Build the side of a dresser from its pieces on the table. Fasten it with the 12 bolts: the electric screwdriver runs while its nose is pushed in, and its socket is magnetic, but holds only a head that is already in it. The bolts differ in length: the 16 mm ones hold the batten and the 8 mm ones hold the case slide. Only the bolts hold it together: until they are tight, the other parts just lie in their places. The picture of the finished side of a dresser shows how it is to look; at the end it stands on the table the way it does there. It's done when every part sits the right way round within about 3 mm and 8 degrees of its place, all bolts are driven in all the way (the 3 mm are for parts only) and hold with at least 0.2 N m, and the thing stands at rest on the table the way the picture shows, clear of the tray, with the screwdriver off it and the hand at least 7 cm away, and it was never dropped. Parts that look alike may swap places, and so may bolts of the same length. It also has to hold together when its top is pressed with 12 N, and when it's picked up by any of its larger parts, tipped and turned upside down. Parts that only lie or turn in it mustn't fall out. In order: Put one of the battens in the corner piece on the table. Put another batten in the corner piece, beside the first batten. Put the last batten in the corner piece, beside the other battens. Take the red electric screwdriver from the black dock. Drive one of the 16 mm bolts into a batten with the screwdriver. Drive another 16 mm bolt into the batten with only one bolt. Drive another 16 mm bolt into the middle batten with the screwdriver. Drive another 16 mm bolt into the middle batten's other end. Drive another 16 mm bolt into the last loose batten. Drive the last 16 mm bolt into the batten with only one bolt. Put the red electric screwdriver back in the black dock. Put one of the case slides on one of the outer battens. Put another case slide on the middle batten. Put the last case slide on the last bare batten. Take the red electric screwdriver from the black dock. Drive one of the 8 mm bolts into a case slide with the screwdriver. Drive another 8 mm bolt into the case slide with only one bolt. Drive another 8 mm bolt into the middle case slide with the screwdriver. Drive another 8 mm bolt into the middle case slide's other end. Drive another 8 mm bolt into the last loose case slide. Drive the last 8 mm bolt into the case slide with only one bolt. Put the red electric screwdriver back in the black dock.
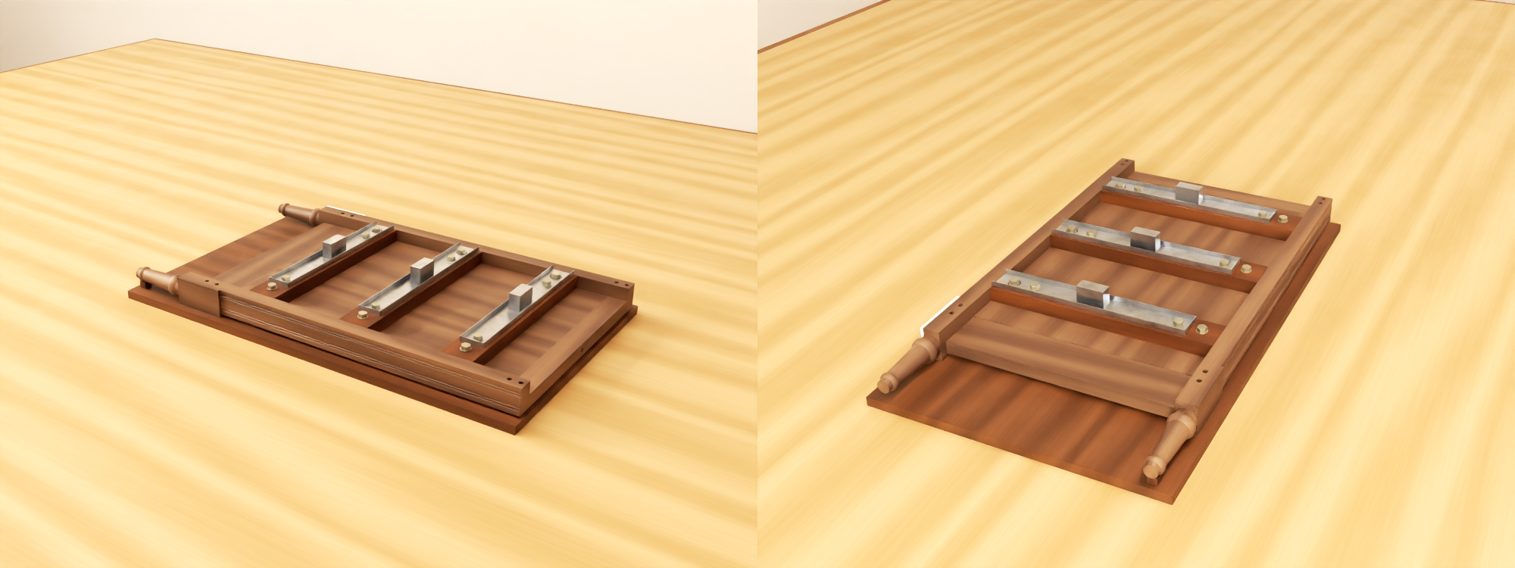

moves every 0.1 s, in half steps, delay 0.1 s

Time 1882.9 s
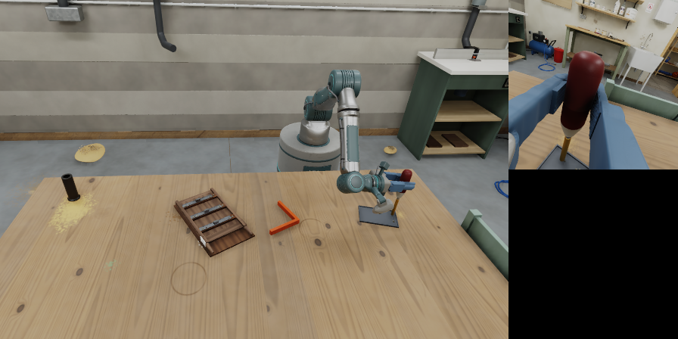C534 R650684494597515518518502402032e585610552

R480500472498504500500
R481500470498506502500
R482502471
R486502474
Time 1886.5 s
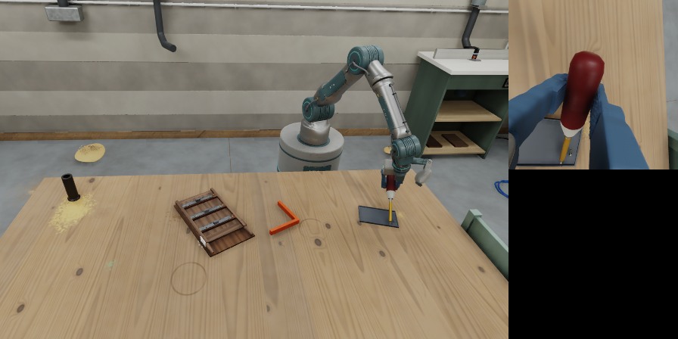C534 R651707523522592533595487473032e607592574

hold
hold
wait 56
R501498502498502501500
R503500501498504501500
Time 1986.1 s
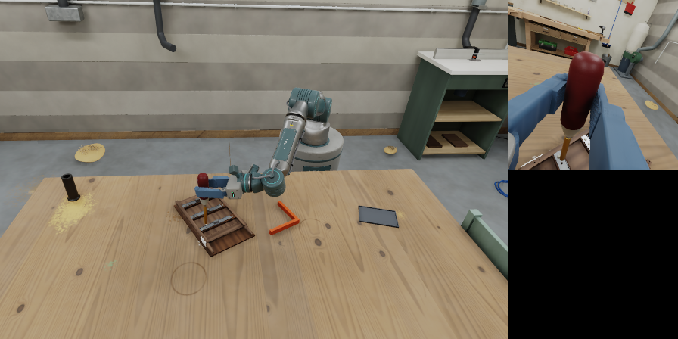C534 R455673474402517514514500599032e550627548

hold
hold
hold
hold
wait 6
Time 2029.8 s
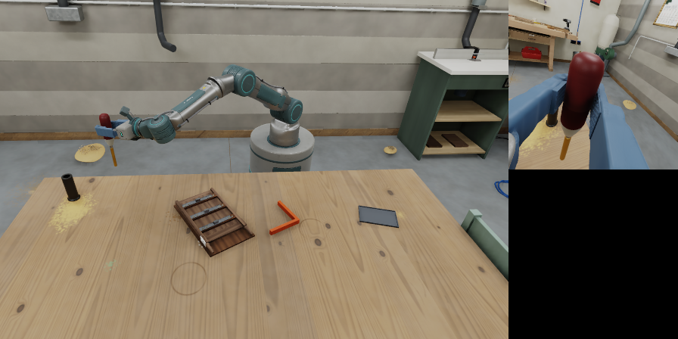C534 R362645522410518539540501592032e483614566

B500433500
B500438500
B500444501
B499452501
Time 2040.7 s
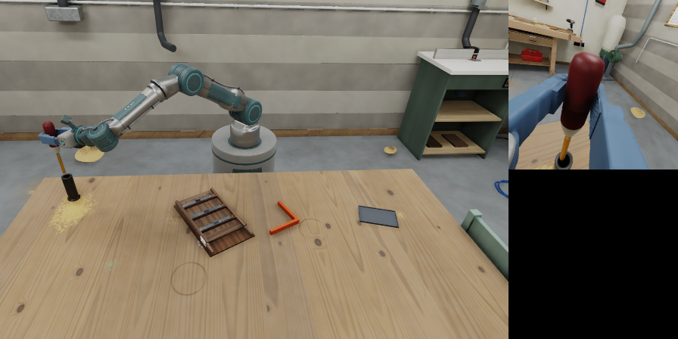C534 R316654521409517538539500592032e436612562

R503544503
R503550503
R503550503
R502548504
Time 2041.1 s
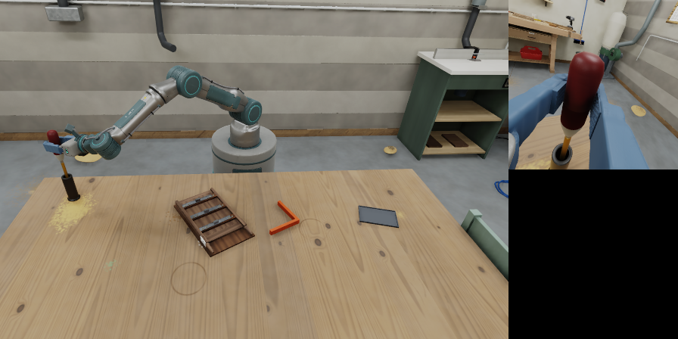C534 R316665521409517538539500592032e434616560

R502540504
R502530504
R503514503
hold
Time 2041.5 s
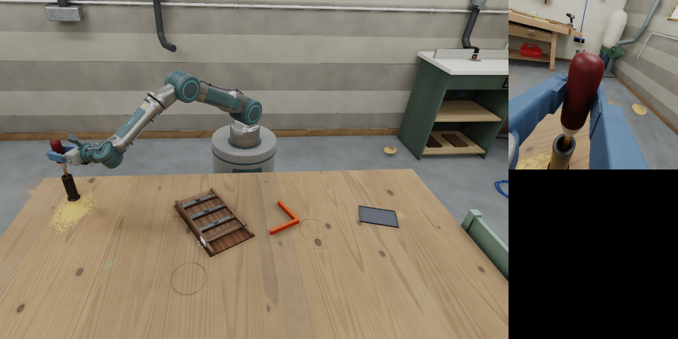C534 R316673522409517538539500592032e433619559

hold
hold
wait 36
R501496502
R501500502498500501500
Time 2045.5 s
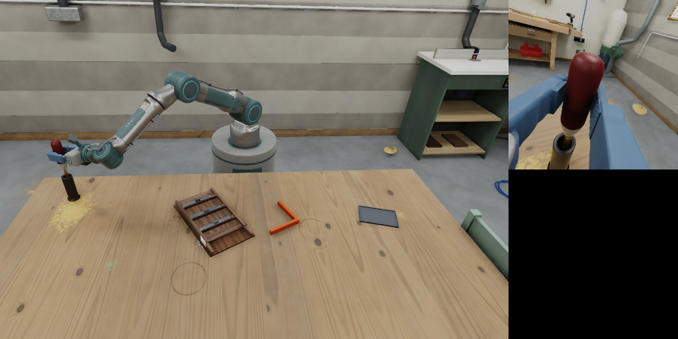C534 R316673521409518538539500592032e433619559

R503506501
R503508501
R502508499
R503508501
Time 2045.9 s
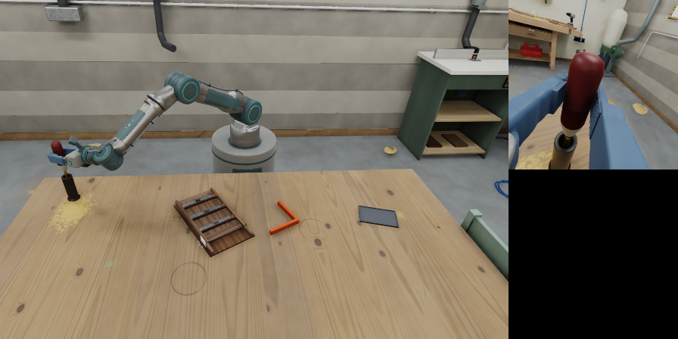C534 R316675521409518538539501592032e433620559

R503508501
R503506503
R503506503
R503506503
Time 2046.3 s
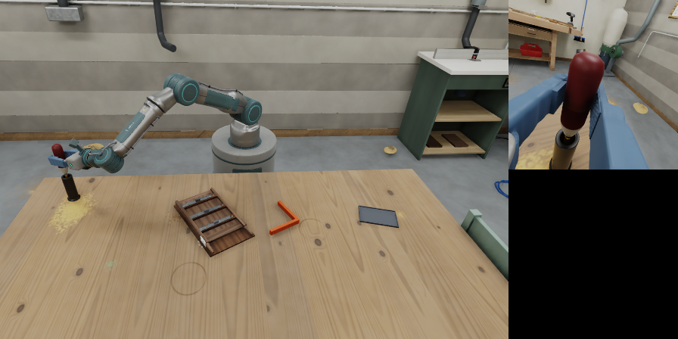C534 R316677521409518538539501592032e432621558

R501506502
R501506502
R502508504
R503508503
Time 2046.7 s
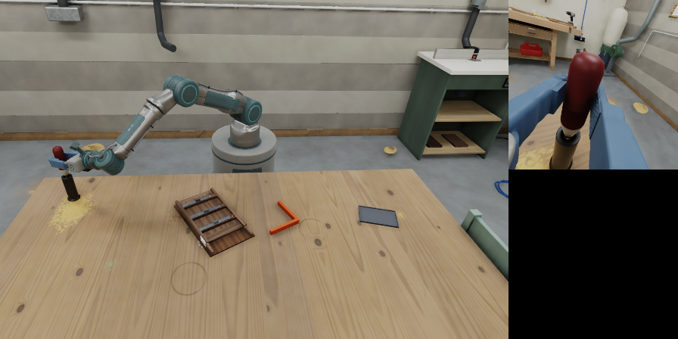C534 R316680521409518538539501592032e432623557

R503508503
R503506501
R501506502
R501504502
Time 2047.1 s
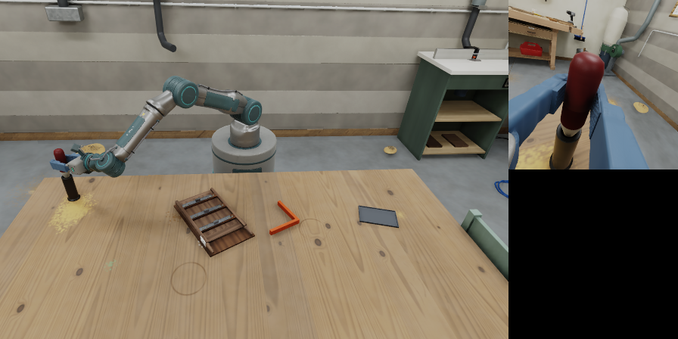C534 R316682521409518538539501592032e431624557

R502502504
R503502503
R503502503
hold
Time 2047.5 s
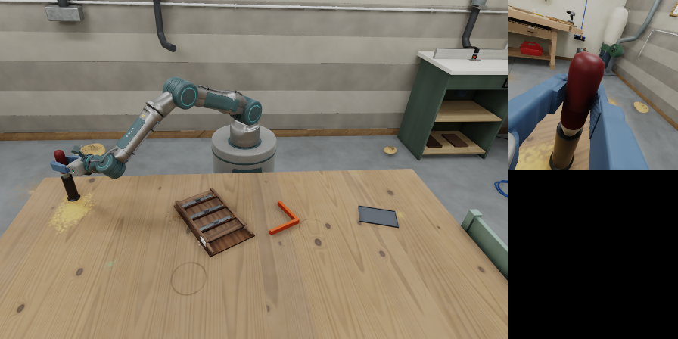C534 R316683521409518538539501592032e431624557

R503500503
hold
hold
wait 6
R503500503500500500515
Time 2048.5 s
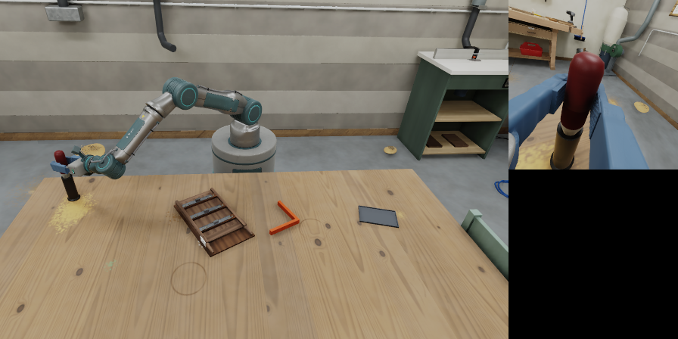C534 R316684521409517538539501592032e431625557

R503500503500500500510
hold
hold
R503496503502500499510
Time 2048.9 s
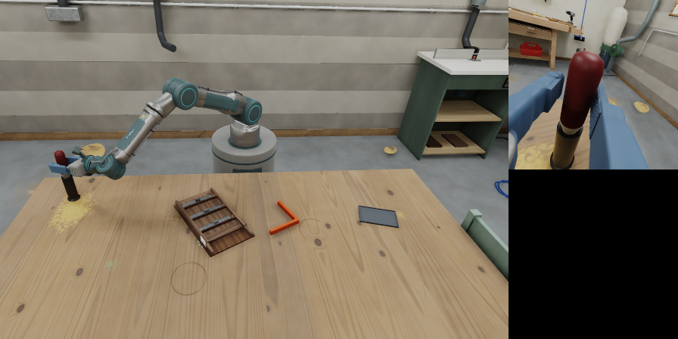C534 R316684521409517538539501592042e431625557

R502496506
R511494506500500500519
R534496498
R558496488
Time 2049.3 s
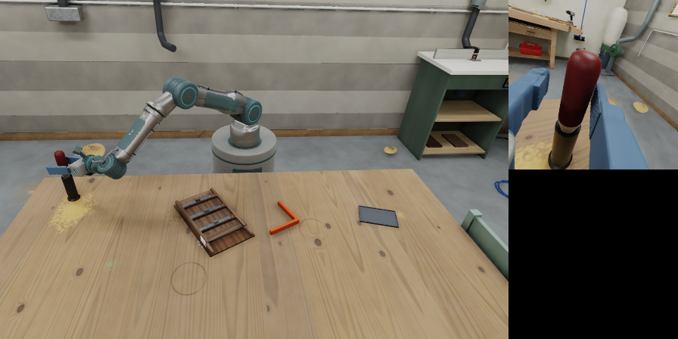C534 R317684522409517539539501592061e431624557

R567498480
R565498479
R561498481
R554498484
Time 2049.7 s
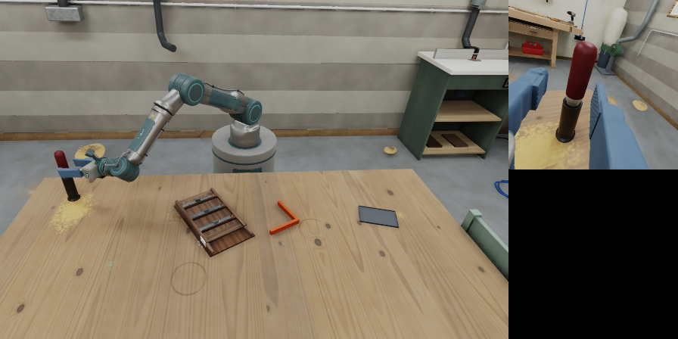C534 R332684517409517538539501592061e439619554

R533498490
hold
hold
hold
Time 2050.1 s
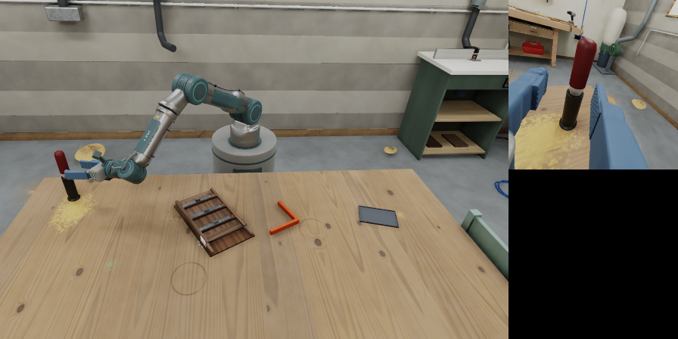C534 R336684515409517539539501592061e441618553

hold
hold
hold
hold
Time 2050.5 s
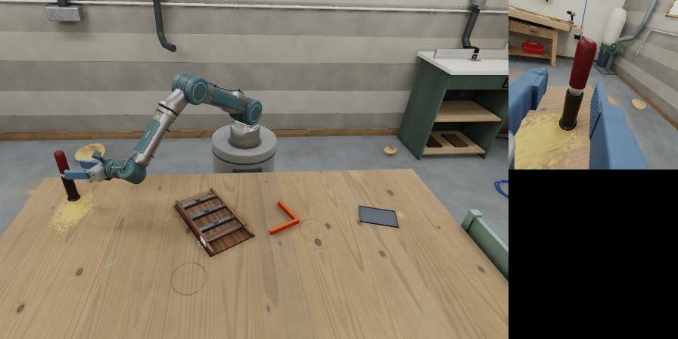C534 R336684515409517539539501592061e441618553

hold
hold
hold
hold
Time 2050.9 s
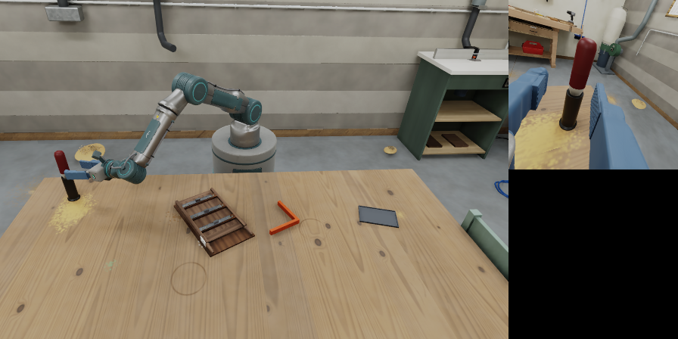C534 R336684515409517539539501592061e441618553

done
